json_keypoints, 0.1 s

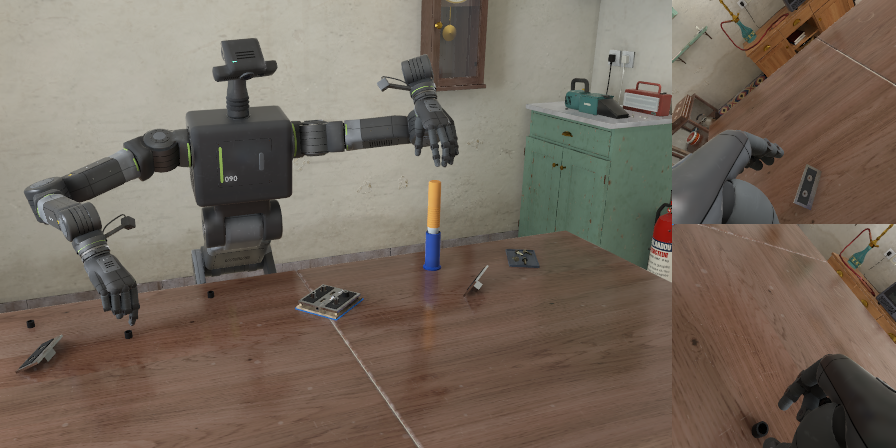R 579 -349 52, 0 0 -100, 85 52 1, 17, tips 15 24 124, 15 69 125, 6 44 74, -10 40 66, -21 39 59. L 485 394 312, 0 -1 -100, -100 -3 0, 96, tips 15 12 123, 21 -106 124, 4 -106 125, -13 -107 122, -28 -104 102. Base. Camera 1865 -276 671, -90 28 -33, 30 95 -2
{"right": {"points": [578.4, -349.9, 171.6, 562.9, -359.0, 51.5, 594.7, -339.5, 51.7], "thumb": [14.7, 24.1, 124.4], "index": [15.3, 69.4, 125.3], "middle": [6.4, 43.5, 74.2], "ring": [-9.8, 40.4, 65.6], "little": [-21.1, 39.0, 59.3]}, "left": {"points": [484.6, 394.5, 432.5, 426.7, 392.2, 312.4, 542.6, 395.7, 312.5], "thumb": [15.1, 12.0, 123.1], "index": [21.1, -105.7, 124.2], "middle": [4.0, -106.2, 125.3], "ring": [-12.5, -106.9, 121.5], "little": [-28.1, -104.4, 102.2]}, "base": [0.0, 0.0, 0.000]}

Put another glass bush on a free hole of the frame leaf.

{"right": {"points": [577.2, -349.2, 154.4, 561.6, -358.4, 34.4, 593.2, -339.0, 34.5], "thumb": [14.8, 24.1, 124.4], "index": [15.3, 69.3, 125.3], "middle": [6.2, 43.6, 74.1], "ring": [-9.8, 40.9, 65.2], "little": [-21.2, 39.4, 58.8]}, "left": {"points": [484.5, 394.5, 432.5, 426.6, 392.1, 312.5, 542.6, 395.6, 312.6]}, "base": [0.1, 0.1, 0.000]}
